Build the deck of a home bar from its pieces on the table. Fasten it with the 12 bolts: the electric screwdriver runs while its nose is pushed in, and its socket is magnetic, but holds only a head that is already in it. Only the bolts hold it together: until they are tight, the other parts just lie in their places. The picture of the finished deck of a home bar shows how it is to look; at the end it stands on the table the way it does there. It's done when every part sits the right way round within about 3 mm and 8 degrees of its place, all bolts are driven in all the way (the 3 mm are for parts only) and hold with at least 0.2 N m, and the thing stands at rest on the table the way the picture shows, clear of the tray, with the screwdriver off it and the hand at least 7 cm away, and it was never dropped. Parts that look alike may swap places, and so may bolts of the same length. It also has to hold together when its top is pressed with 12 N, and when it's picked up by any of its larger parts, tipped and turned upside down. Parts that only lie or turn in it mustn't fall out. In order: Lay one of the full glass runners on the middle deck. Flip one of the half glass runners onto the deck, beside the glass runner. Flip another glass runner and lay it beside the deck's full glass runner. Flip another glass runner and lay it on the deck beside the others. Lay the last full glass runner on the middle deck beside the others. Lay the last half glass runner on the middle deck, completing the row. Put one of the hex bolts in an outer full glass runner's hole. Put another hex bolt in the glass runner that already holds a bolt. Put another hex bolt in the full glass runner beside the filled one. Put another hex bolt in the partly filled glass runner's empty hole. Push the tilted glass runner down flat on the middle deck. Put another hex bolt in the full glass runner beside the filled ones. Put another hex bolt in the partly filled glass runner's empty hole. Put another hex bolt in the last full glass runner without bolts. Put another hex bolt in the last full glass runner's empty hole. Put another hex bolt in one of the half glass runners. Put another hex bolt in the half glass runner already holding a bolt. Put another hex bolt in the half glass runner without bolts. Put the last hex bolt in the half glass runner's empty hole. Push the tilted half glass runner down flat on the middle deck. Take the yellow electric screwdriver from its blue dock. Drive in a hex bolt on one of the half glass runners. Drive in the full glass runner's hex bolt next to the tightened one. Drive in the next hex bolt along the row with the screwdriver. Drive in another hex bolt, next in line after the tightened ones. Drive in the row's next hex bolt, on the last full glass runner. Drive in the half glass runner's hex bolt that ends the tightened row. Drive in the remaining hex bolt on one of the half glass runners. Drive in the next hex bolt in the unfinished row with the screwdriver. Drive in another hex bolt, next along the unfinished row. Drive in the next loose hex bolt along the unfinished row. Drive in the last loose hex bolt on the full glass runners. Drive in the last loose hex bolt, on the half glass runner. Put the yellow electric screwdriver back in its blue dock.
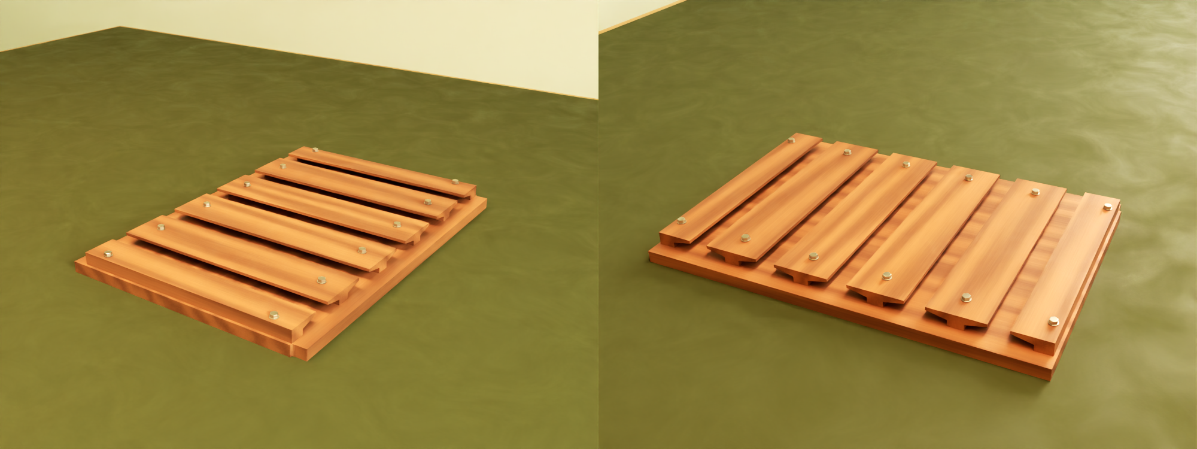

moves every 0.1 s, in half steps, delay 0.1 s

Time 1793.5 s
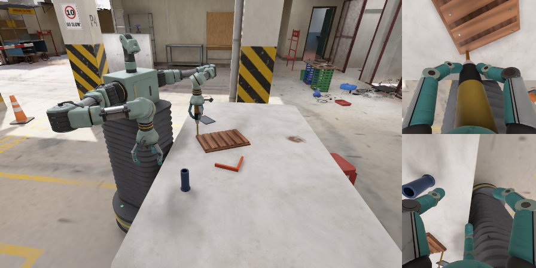C527 R445630446500600501415499553096t500444647i548528647m451528647e377572425 L496632567501600495542494409030t500523645i519490645m479486646e516573637

L498508504
L498510504
hold
L498510504
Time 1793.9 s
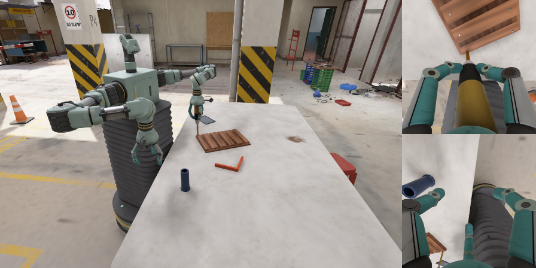C527 R445630446500600501415499553096t500444647i548528647m451528647e377572425 L496633567501600494542494409030t500523645i519490645m479486646e516573637

L498512502
hold
hold
hold
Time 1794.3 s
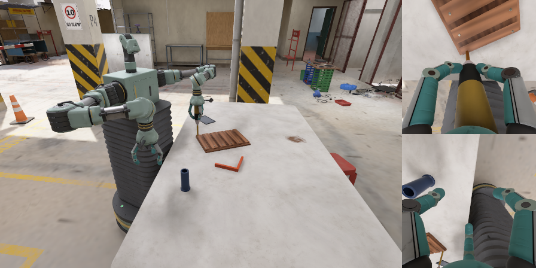C527 R445630446500600501415499553096t500444647i548528647m451528647e377572425 L496633567502600494542494409030t500523645i519490645m479486646e516573637

hold
hold
hold
hold
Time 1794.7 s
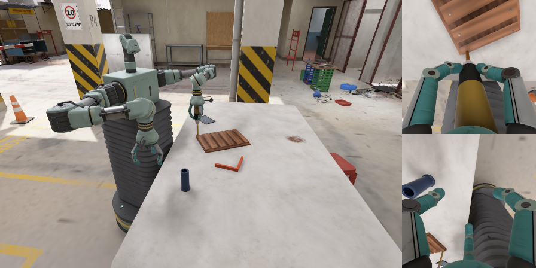C527 R445630446500600501415499553096t500444647i548528647m451528647e377572425 L496633567501600495542494409030t500523645i519490645m479486646e516573637

hold
hold
hold
hold
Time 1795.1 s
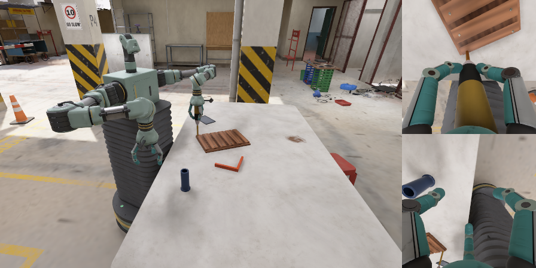C527 R445630446500600501415499553096t500444647i548528647m451528647e377572425 L496633567501600495542494409030t500523645i519490645m479486646e516573637

hold
L498512504
L500516504
L500520504
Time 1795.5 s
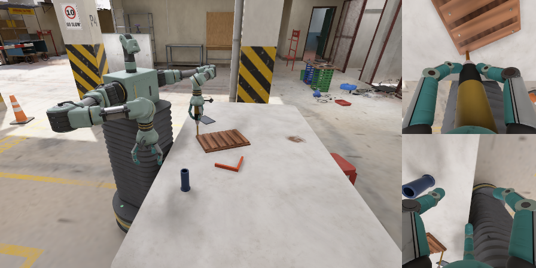C527 R445630446500600501415499553096t500444647i548528647m451528647e377572425 L496633567501600495542494409030t500523645i519490645m479486646e516573637

L500522504
Li464520471m539524468
L500522502
hold
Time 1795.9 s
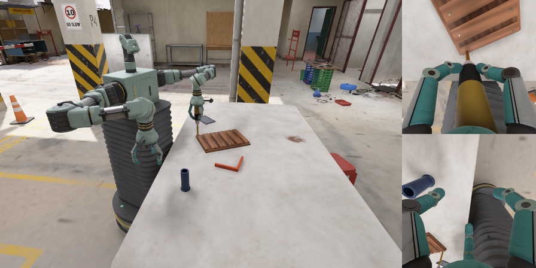C527 R444630446500600501415499553096t500444647i548528647m451528647e377572425 L496633567501600494542494409030t500523645i519490645m479486646e516574637

hold
L500522504500500500500
hold
hold
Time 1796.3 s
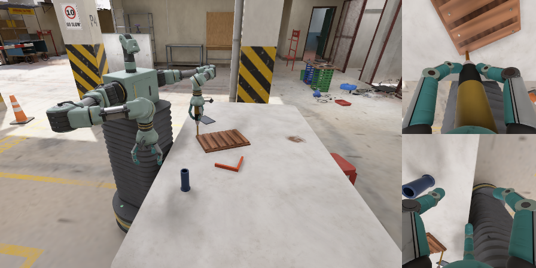C527 R444630446500600501415499553096t500444647i548528647m451528647e378572425 L496633566501600495542495409030t500522645i519490645m480486646e516574637

L498524504
hold
hold
hold
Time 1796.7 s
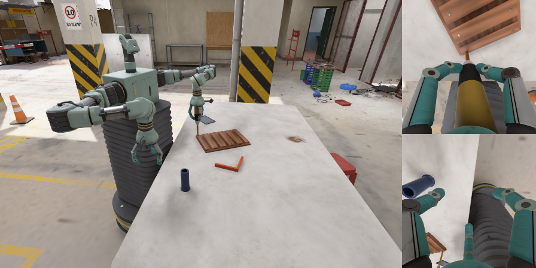C527 R444630446500600501415499553096t500444647i548528647m451528647e378572425 L496634566501600495542494409030t500522645i519490645m480486646e516574637

L500522506
hold
hold
hold
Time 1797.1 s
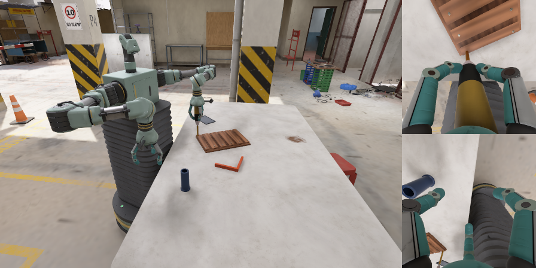C527 R444630446500600501415499553096t500444647i548528647m451528647e378572425 L496634566501600495542494409030t500522645i519490645m480486646e516574637

hold
hold
L498522504
hold
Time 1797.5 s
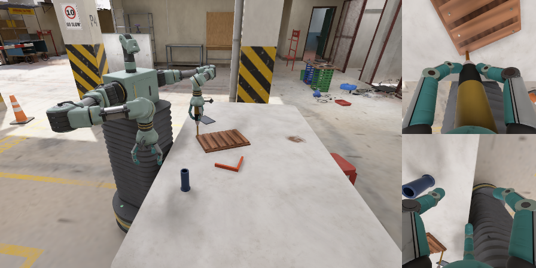C527 R444630446500600501415499553096t500444647i548528647m451528647e378572425 L496634567501600494542494409030t500522645i519490645m480486646e516574637

L498522504
hold
hold
hold
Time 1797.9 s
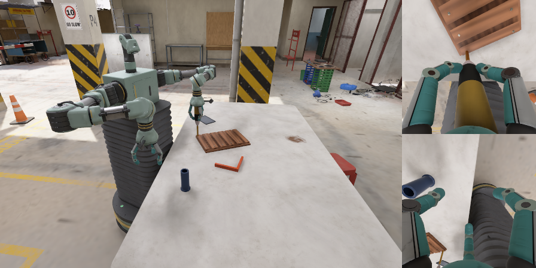C527 R444630446500600501415499553096t500444647i548528647m451528647e378572425 L496634566502600495542494409030t500522645i519490645m480486646e516574637

hold
hold
hold
hold
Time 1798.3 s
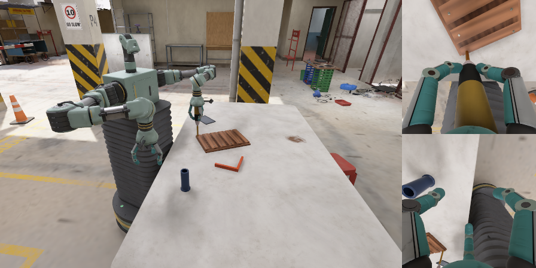C527 R444630446500600501415499553096t500444647i548528647m451528647e378572425 L496634566502600495542494409030t500522645i519490645m480486646e516574637

hold
hold
hold
hold
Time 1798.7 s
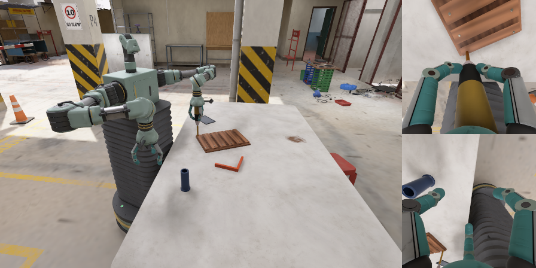C527 R445630446500600501415499553096t500444647i548528647m451528647e378572425 L496634567502600495542494410030t500522645i518489645m479486646e516574637

hold
hold
hold
hold
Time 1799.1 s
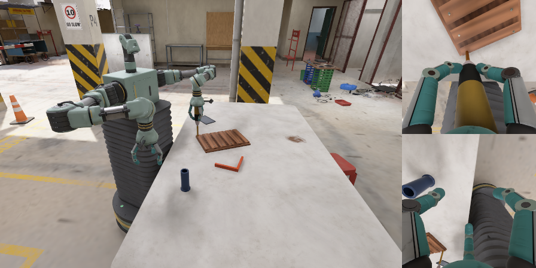C527 R444630446500600501415499553096t500444647i548528647m451528647e378572425 L496634566502600495542494409030t500522645i519489645m479486646e516574637

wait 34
L498518502502500502500
L498510494506500502500
L499502482514500503500
L501500470524500503500
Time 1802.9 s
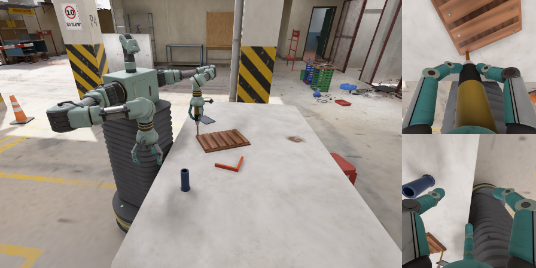C527 R445630446500600501415499553096t500444647i548528647m451528647e378572425 L496634566501600496542496409030t500523645i519490645m480486646e517574636

L502500458532500503500
L504502450538500503500
L504504448542500504500
L504508448542500504500
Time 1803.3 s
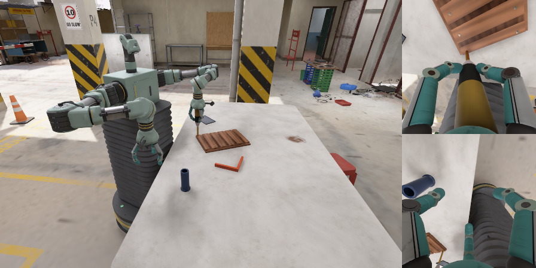C527 R445630446499600501415499553096t500444647i548528647m451528647e377572425 L497634560499599513542512410030t500522645i519490645m480486646e519570622

L504510450540500504500
L504510456534500503500
L501508464528500503500
L501502474520500503500
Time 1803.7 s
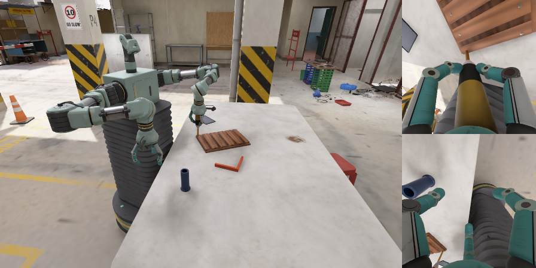C527 R445630446500600501415499553096t500444647i548528647m451528647e377572425 L497635553497594533542531415030t500523645i519490645m480486646e518567602

L501496484
L498486494502500500500
L498478502494500498500
L498462510484500497500
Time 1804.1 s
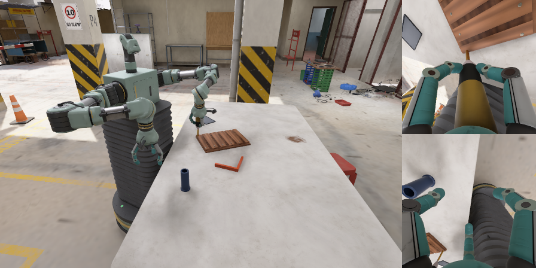C527 R445630446499600501415499553096t500444647i548528647m451528647e377572425 L498635550496592540541538417030t500523645i519490645m480486646e517566594

L497448514476500497500
L497426516468500497500
L497410516460500496500
L497394514454500494500m538525468
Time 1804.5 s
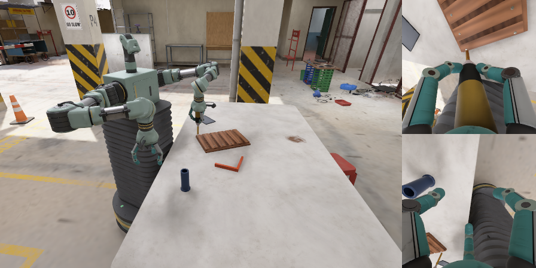C527 R445630446500600501415499553096t500444647i548528647m451528647e377572425 L497628552498596528542527413030t500523645i519490645m480486646e518563601

L498390510452500496500
L498396498454500496500
L501412482462500497500
L504436452472500497500
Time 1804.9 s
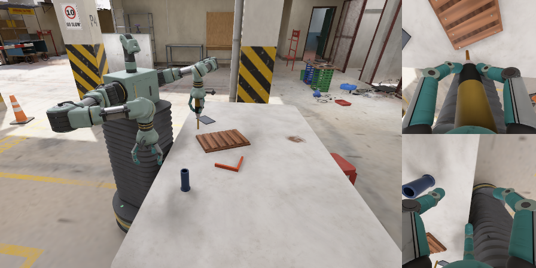C527 R445630446500600501415499553096t500444647i548528647m451528647e377572425 L497613552500600504542504409030t500523645i519490645m480486646e517558615

L509458424
L512478402
L514488390496500500500
L512496386m538526468
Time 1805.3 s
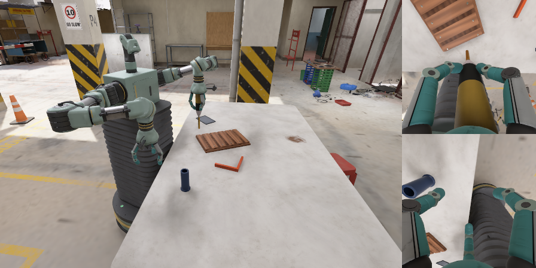C527 R445630446500600501415499553096t500444647i548528647m451528647e377572425 L499606540501600495542495409030t500523645i519490645m480486646e516555612

L510496384
L510496386
L510496388498500498500
L512496388
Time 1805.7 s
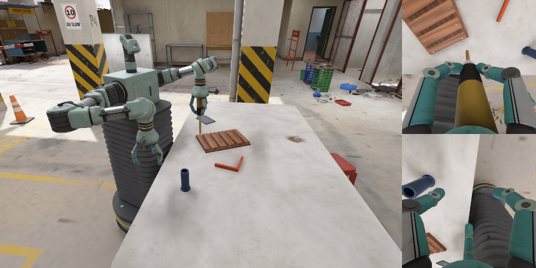C527 R445630446500600501415499553096t500444647i548528647m451528647e377572425 L501606522501600495542495409030t500523645i519490645m480486646e515555596

L514494388
L514492386
L512490386i463519471
L510494388
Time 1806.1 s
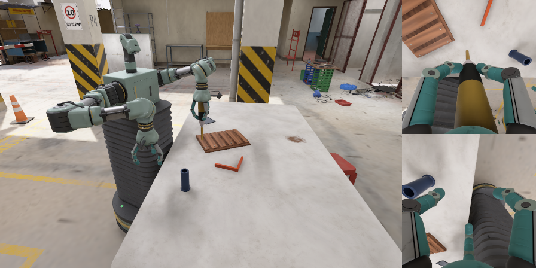C527 R445630446500600501415499553096t500444647i548528647m451528647e377572425 L503606505501600495542495409030t500523645i519490645m480486646e510554580

L510496396
L507498416
L504496440
L501496468
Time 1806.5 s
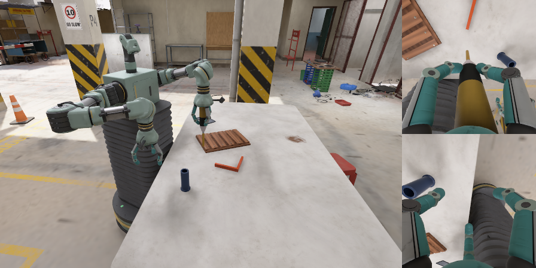C527 R445631446500600501415499553096t500444647i548528647m451528647e377572425 L505607489501600495542495409030t500523645i519490645m480486646e502554564

hold
hold
L500494502
hold
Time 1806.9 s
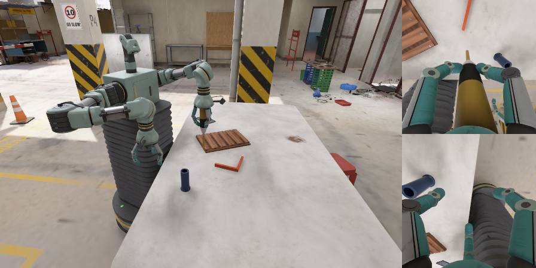C527 R445630446500600501415499553096t500444647i548528647m451528647e377572425 L505607486502600494542494409030t500523645i519490645m480486646e499554560

hold
hold
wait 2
L494496508
L483494513
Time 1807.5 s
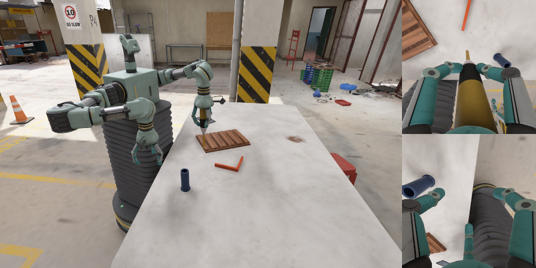C527 R445630446500600501415499553096t500444647i548528647m451528647e377572425 L505606486502600494542494409030t500523645i519490645m480486646e499554560

L467494521
L443494532
L428494539
L428494539m537527468
